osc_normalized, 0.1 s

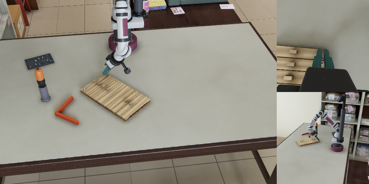R 293 -114 40, -41 -38 -83, -67 75 -1, 6. Camera 1654 -99 1130, -73 8 -67, 12 99 -1

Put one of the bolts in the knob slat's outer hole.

[0.000, 0.000, -0.010, 0.000, 0.000, 0.000, 1.00]
